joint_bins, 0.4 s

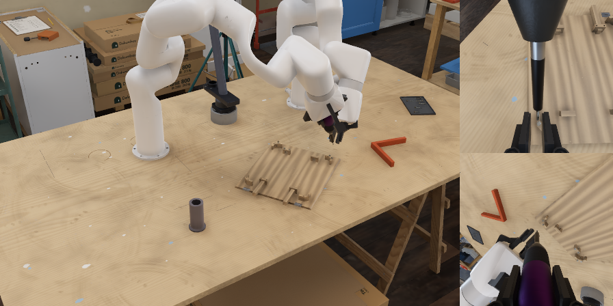R joints 16 23 12 91 32 72 28, 518 33 241, -29 50 -82, -29 -86 -42, 35. L joints 12 -3 12 148 76 22 -106, 455 142 111, 28 -50 -82, -87 -50 0, 12. Camera 1516 -924 983, -71 45 -54, 53 85 0

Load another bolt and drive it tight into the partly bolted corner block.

140 87 129 165 109 117 148 1 105 121 109 127 77 155 177 34
